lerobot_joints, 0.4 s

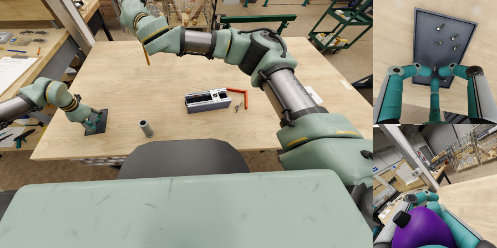R joints 88 5 -83 94 24 -70 -106, 651 178 395, 86 50 -3, 20 -40 -90, 9, tips 0 0 136, -14 -8 56, 18 -12 84. L joints 64 72 -80 101 -128 92 -38, 424 451 14, 0 0 -100, 76 -64 0, 17, tips 0 17 132, 14 -8 133, -14 -8 133. Torso joints 315. Base. Camera 92 0 572, 49 -3 -87, -5 -100 0
{"right_j1.pos": 88.2, "right_j2.pos": 4.9, "right_j3.pos": -83.0, "right_j4.pos": 94.0, "right_j5.pos": 23.7, "right_j6.pos": -69.7, "right_j7.pos": -106.0, "right_grip.pos": 7, "right_thumb_x.pos": 0.0, "right_thumb_y.pos": -0.2, "right_thumb_z.pos": 136.2, "right_index_x.pos": -13.6, "right_index_y.pos": -8.1, "right_index_z.pos": 56.4, "right_middle_x.pos": 18.3, "right_middle_y.pos": -12.3, "right_middle_z.pos": 84.0, "left_j1.pos": 64.3, "left_j2.pos": 71.9, "left_j3.pos": -80.4, "left_j4.pos": 100.6, "left_j5.pos": -128.1, "left_j6.pos": 91.7, "left_j7.pos": -38.0, "left_grip.pos": 12, "left_thumb_x.pos": 0.0, "left_thumb_y.pos": 16.5, "left_thumb_z.pos": 132.3, "left_index_x.pos": 14.2, "left_index_y.pos": -8.3, "left_index_z.pos": 132.5, "left_middle_x.pos": -14.0, "left_middle_y.pos": -8.3, "left_middle_z.pos": 132.6, "t1.pos": 314.7, "forward.pos": 0.0, "left.pos": 0.0, "turn_left.pos": 0.0}

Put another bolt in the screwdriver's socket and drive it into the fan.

{"right_j1.pos": 88.5, "right_j2.pos": 4.9, "right_j3.pos": -83.0, "right_j4.pos": 94.0, "right_j5.pos": 24.4, "right_j6.pos": -69.8, "right_j7.pos": -106.2, "right_grip.pos": 0, "right_thumb_x.pos": 0.0, "right_thumb_y.pos": 0.8, "right_thumb_z.pos": 135.2, "right_index_x.pos": 13.9, "right_index_y.pos": 12.4, "right_index_z.pos": 19.4, "right_middle_x.pos": -21.0, "right_middle_y.pos": 0.5, "right_middle_z.pos": 21.7, "left_j1.pos": 62.8, "left_j2.pos": 71.2, "left_j3.pos": -80.7, "left_j4.pos": 99.4, "left_j5.pos": -127.9, "left_j6.pos": 89.5, "left_j7.pos": -39.1, "left_grip.pos": 12, "left_thumb_x.pos": 0.0, "left_thumb_y.pos": 16.4, "left_thumb_z.pos": 132.3, "left_index_x.pos": 14.0, "left_index_y.pos": -8.1, "left_index_z.pos": 133.2, "left_middle_x.pos": -14.7, "left_middle_y.pos": -8.0, "left_middle_z.pos": 132.4, "t1.pos": 314.8, "forward.pos": 0.1, "left.pos": -0.2, "turn_left.pos": 0.0}
